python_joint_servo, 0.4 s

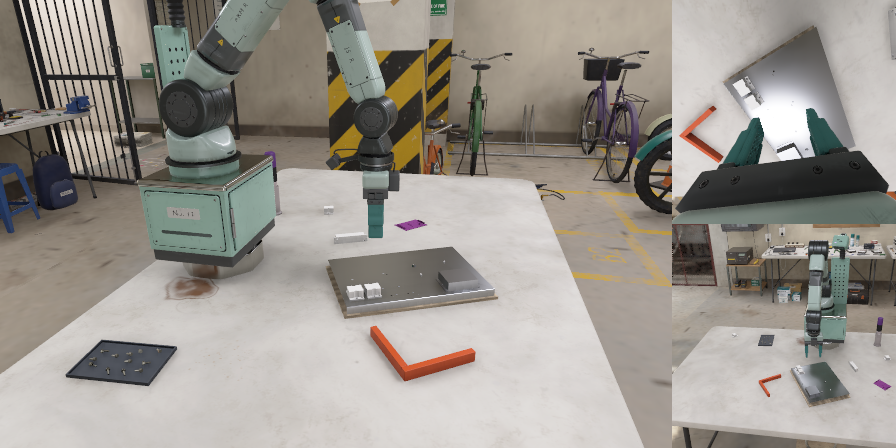R joints 2 35 -1 125 2 20 -12, 390 -45 904, 1 0 -100, -14 99 0, 61. Camera 550 -932 1271, -25 89 -37, 97 26 -2
arm.servo_j([0.030, 0.610, -0.014, 2.176, 0.032, 0.342, -0.212])
arm.gripper.move(0.061)

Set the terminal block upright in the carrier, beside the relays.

arm.servo_j([-0.262, 0.483, -0.142, 2.235, 0.130, 0.379, 0.169])
arm.gripper.move(0.088)
